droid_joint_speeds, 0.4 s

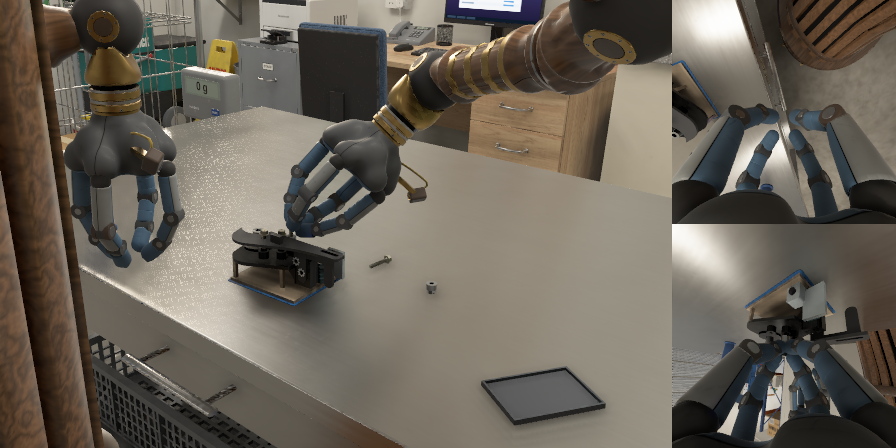R joints 65 51 -106 83 96 -68 -142, 569 -178 92, -17 66 -73, -87 24 43, 6, tips 0 -9 179, 11 2 180, 1 17 179, -16 -1 179. L joints 52 34 -114 117 31 -101 71, 404 15 108, 0 0 -100, -100 3 0, 29, tips 0 24 179, 24 0 179, 0 -24 179, -23 1 179. Torso joints 514. Base. Camera -404 -375 488, 92 14 -37, 15 -99 1

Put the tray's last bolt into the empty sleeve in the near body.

[-0.01, -0.01, 0.00, -0.02, 0.00, 0.00, -0.02, 1.00, 0.000, 0.000, 0.000, 0.000, 0.000, 0.000, 0.000, 0.000, 0.000, 0.000, 0.000, 0.000, 0.00, 0.00, 0.00, 0.00, 0.00, 0.00, 0.00, 0.86, 0.000, 0.000, 0.000, 0.000, 0.000, 0.000, 0.000, 0.000, 0.000, 0.000, 0.000, 0.000, 0.000, 0.000, 0.000, 0.000]
